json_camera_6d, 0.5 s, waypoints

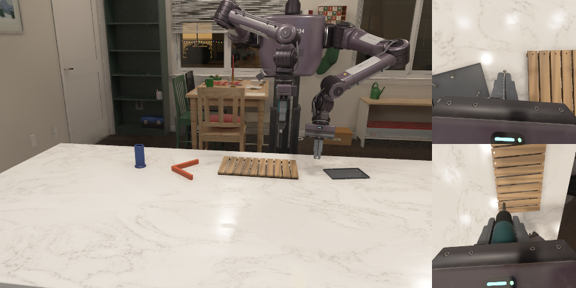R 244 -103 1248, 0 95 30, 16 -30 94, 33. L 392 46 1311, -14 99 -11, -96 -10 25, 2. Base. Camera 1273, 0 -95 -30
{"right": {"position": [0.244, -0.103, 1.248], "rotation": [-0.987, -0.046, 0.152, 0.159, -0.296, 0.942], "gripper": 0.033}, "left": {"position": [0.392, 0.046, 1.311], "rotation": [-0.239, -0.137, -0.961, -0.962, -0.105, 0.254], "gripper": 0.002}, "base": [0.000, 0.000, 0.000]}

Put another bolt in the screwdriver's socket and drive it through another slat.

{"right": {"position": [0.245, -0.103, 1.247], "rotation": [-0.987, -0.046, 0.152, 0.159, -0.297, 0.942], "gripper": 0.000}, "left": {"position": [0.334, 0.043, 1.307], "rotation": [-0.519, -0.672, -0.528, -0.463, -0.298, 0.835], "gripper": 0.005}, "base": [0.000, 0.000, 0.000]}
